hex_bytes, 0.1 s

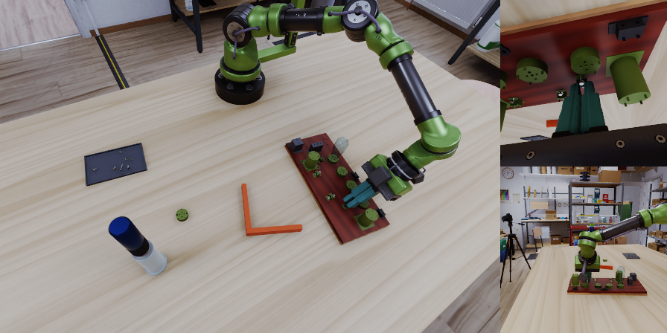R 286 545 282, -52 83 -21, 36 0 -93, 5. Camera 588, 6 83 56, 100 -7 0

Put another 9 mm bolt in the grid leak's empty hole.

8027FE8047F08007E8E4C
